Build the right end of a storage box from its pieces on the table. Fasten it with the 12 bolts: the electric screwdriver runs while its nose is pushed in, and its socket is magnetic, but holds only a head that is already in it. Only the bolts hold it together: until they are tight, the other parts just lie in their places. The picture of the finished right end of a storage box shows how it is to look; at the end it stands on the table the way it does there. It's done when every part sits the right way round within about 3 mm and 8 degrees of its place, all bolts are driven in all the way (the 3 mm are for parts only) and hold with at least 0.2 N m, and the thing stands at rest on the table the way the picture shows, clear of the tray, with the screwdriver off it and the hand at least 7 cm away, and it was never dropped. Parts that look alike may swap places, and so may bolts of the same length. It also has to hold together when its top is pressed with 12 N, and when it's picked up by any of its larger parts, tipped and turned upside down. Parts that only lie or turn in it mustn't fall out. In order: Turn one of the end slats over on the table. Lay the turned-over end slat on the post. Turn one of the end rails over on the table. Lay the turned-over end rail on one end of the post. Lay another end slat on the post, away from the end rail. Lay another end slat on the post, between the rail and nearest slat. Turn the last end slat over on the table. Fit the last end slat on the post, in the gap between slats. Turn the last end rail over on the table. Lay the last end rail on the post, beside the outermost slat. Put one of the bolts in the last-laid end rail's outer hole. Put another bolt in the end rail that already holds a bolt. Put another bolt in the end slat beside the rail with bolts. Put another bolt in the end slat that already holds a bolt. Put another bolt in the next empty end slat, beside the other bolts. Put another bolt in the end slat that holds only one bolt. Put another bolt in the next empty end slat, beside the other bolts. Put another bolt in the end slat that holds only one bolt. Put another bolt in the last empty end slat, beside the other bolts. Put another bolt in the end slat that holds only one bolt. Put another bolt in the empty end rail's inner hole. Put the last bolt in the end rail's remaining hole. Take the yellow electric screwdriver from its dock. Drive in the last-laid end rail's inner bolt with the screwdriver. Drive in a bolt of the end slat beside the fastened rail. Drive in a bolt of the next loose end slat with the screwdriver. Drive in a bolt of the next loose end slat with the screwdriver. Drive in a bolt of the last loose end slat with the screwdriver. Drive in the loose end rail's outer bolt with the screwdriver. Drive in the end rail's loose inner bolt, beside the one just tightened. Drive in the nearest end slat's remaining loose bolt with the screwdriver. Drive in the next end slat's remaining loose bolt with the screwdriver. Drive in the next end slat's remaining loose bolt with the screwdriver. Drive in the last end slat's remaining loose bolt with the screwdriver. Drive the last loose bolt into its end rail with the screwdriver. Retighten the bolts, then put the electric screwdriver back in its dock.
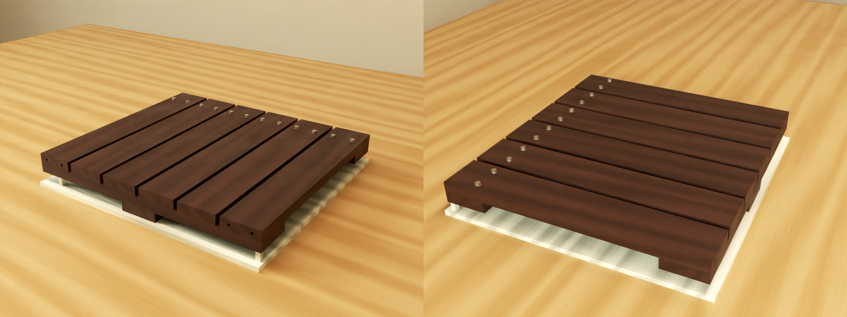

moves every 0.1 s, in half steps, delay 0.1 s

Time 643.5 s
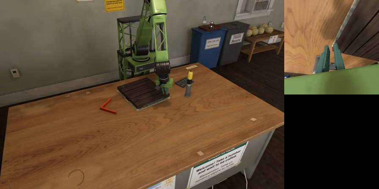C534 R541705545515597521408506539013e518544590

B501541471
B500545468
B500550465
B499554462
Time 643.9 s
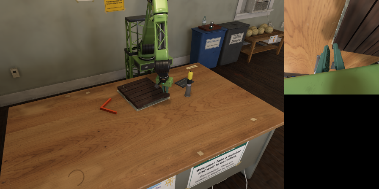C534 R542705550517597519412506548013e523544595

B496558460
B494561458
B492564456
B489567454
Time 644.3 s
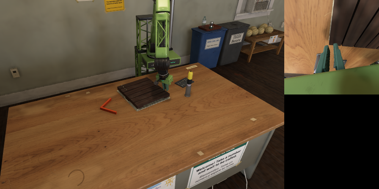C534 R543705558519597517419506558013e530544605

B487569453
B484569452
B481569452
B479570452
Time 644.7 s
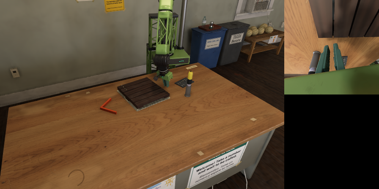C534 R545705572521597514428506569013e539544619

B476569452
B473567451
B472565452
B470563453
